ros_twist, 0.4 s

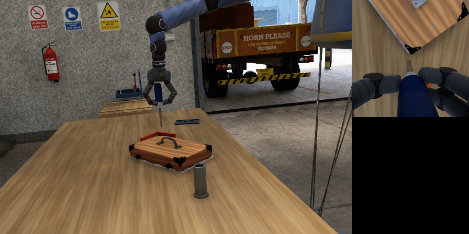R 848 -83 959, 7 -1 -100, 96 26 6, 20, tips 0 -22 158, 15 20 160, -15 21 160. Base. Camera 542 1304 1222, 16 -96 -23, -99 -15 -8

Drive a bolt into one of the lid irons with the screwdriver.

twist: {linear: {x: -0.001, y: 0.029, z: -0.025}, angular: {x: -0.02, y: 0.01, z: 0.02}}
gripper: {position: 0.005}
thumb: {thumb_x: 0.000, thumb_y: 0.000, thumb_z: 0.000}
index: {index_x: 0.000, index_y: 0.000, index_z: 0.000}
middle: {middle_x: 0.000, middle_y: 0.000, middle_z: 0.000}
cmd_vel: {linear: {x: 0.000, y: 0.000}, angular: {z: 0.002}}
